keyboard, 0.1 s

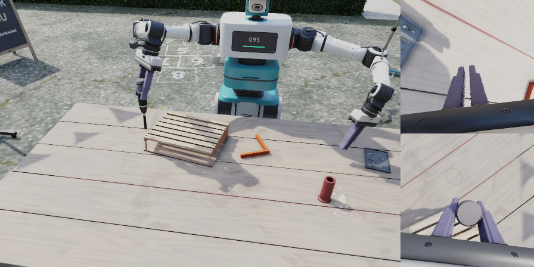R -236 599 1163, -27 94 -20, -60 0 80, 36. L 603 801 1094, -33 94 -2, -86 -31 -40, 9. Base. Camera 875, 0 56 83, 100 0 0

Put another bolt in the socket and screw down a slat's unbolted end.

R> a1 f3 x16 L> d15 f1 s3 i1 q6 l2
